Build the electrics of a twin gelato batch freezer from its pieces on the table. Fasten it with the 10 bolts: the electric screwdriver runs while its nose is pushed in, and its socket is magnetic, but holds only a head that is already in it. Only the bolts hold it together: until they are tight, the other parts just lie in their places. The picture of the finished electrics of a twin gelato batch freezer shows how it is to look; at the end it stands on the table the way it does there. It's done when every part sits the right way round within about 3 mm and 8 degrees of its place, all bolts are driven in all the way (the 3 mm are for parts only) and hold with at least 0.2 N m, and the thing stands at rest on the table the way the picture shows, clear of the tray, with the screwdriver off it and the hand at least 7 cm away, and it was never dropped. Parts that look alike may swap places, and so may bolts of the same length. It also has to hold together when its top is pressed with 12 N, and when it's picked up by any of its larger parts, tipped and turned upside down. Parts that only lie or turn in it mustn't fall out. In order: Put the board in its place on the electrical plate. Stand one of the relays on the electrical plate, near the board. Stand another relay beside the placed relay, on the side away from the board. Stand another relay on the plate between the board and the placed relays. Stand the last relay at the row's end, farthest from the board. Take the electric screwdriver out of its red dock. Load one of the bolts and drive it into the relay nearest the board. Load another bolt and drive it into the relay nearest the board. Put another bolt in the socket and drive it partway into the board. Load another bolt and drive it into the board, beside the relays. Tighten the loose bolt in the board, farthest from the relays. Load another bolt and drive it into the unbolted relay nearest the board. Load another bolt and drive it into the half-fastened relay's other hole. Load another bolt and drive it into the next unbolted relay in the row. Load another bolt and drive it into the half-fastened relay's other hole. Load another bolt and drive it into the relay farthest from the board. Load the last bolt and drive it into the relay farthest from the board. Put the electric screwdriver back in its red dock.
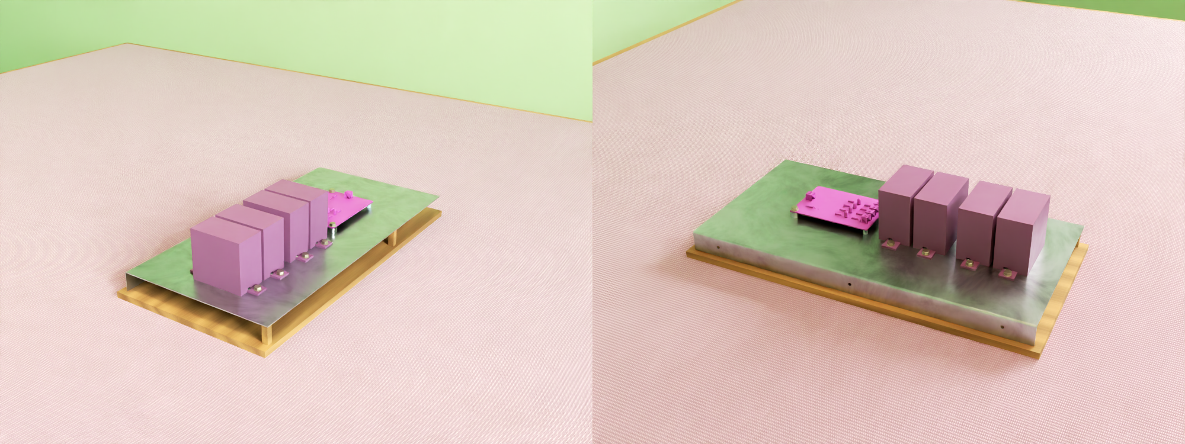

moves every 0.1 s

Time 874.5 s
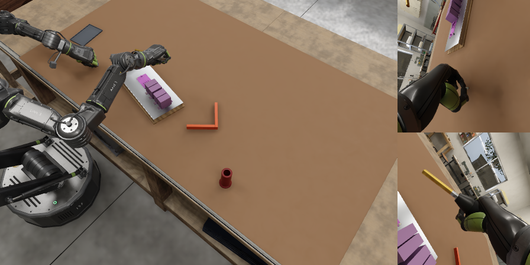C557 R456729478548586517540462583000t535563603i520536570m505535570r491531564l478531561e393705381 L361775521510594533402504518000t517460606i519448608m507456567r490460559l479460554e265733548

L498498500m500500497l500499498
L498496500m500500497r500499498
Rr499510490 L497492504500498499500m500499498l500499499
L496487509499496498500r499499499l500499499
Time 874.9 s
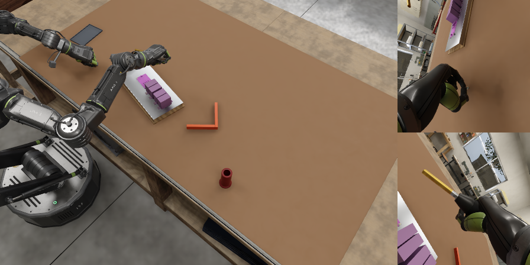C557 R456729478548586517540462583000t535563603i520536570m505535570r491531564l478531561e393705381 L360774521510594533402504517000t517460606i519448608m507456564r490459557l479459552e265733548

L494485517496492497500
Ri501507486 L491486524494488497500r500499499
L488490530493485496500i501504498r500499499e482498508
L487492533493484495500
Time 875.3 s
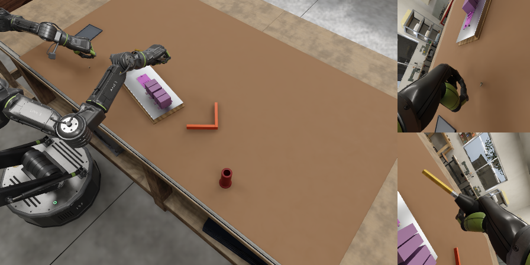C557 R456729478548586517540462583000t535563603i520536570m505535570r491531564l478531561e393705381 L357769531509596527400510500000t517460606i520449607m507455563r490457556l478458551e259732551

L487494535493483495500t501495498
L488495536492483496500i500504498
L488497536492483497500
L487498536492483497500
